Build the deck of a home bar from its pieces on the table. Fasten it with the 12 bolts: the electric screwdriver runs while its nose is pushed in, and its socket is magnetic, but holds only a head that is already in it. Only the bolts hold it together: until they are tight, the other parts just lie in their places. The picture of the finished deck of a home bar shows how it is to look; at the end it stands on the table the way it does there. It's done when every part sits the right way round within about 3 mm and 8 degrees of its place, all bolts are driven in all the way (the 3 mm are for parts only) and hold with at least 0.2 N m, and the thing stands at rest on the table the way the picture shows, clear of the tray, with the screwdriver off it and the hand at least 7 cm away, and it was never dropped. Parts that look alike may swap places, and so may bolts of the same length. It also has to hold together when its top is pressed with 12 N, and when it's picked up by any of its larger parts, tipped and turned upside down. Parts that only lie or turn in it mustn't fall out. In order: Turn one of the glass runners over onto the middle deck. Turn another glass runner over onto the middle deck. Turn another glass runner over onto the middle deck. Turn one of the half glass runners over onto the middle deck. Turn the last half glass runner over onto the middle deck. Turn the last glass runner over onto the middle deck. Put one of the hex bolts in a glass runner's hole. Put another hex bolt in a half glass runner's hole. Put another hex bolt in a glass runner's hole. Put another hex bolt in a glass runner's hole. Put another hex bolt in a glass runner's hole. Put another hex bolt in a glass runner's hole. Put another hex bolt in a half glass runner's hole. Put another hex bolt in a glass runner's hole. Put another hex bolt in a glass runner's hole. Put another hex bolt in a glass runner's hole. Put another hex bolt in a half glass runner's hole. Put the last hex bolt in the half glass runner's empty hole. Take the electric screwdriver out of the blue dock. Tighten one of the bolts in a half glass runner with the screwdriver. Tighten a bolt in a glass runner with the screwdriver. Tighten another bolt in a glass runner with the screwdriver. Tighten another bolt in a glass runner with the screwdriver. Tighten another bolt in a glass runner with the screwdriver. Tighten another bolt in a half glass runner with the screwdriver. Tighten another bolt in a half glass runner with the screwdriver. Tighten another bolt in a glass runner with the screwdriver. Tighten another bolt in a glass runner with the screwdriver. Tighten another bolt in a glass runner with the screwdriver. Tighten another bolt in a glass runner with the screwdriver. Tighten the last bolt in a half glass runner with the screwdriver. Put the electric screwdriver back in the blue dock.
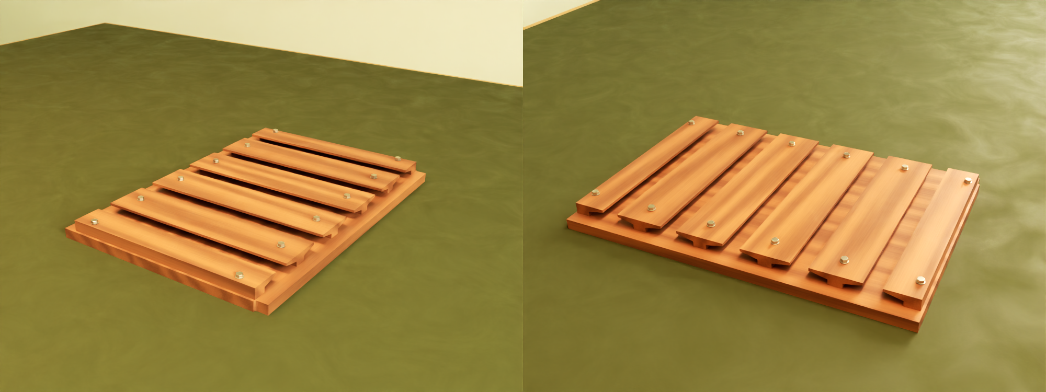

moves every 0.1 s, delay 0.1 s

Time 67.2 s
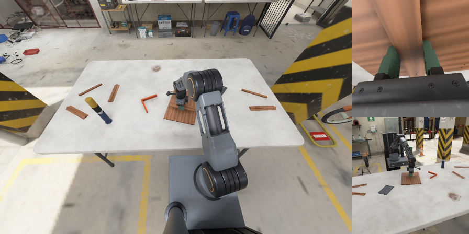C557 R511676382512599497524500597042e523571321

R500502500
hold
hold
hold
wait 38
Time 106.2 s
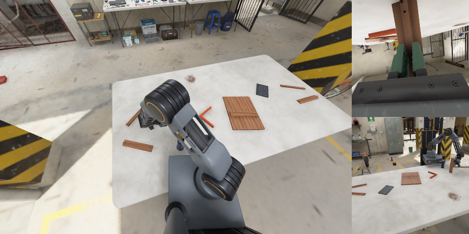C557 R491665351566557548441500581011e494565297

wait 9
R500500500500500500540
R500500500500500500540
R500500500500500500540
R500500500500500500540
R500500500500500500540
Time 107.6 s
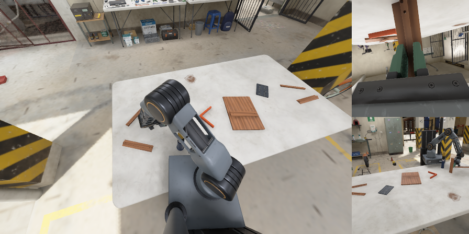C557 R491665351566558548441500580013e494565297

R500500500500500500540
R500500500500500500539
hold
hold
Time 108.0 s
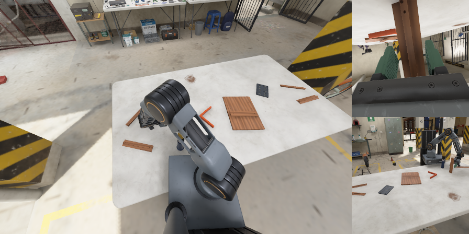C557 R491665351566558548441500580054e494565297

hold
hold
hold
R500499500
R499490499499500502500
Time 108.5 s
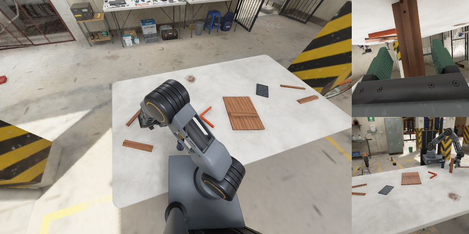C557 R491665351566558548441500580070e494565297

R497478497497500504500
R497473497494500508500
R497476498491500513500
R498480499489500516500
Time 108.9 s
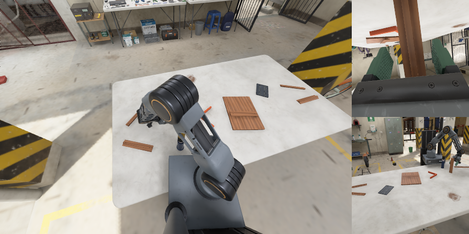C557 R490657350561566545441500580070e499559294

R499482499488500516500
R500485500488500516500
R500487501488500516500
R500489501488500516500
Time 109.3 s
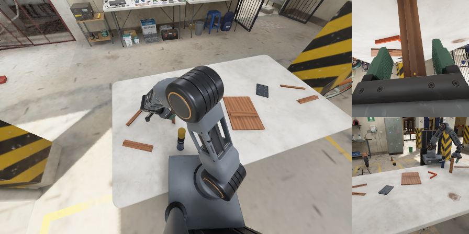C557 R490650350543584532441500580070e510550290

R500490501489500516500
R501492501489500516500
R502493501488500516500
R502494502488500516500
